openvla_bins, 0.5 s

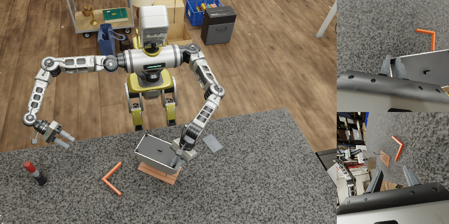R -492 152 1276, 77 56 29, -62 58 53, 56. L 30 247 1190, -37 80 47, -71 -57 41, 15. Base. Camera 1316, 3 -61 -79

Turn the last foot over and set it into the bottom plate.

79 141 119 77 87 157 129 128 128 128 128 128 128 25 128 128 128
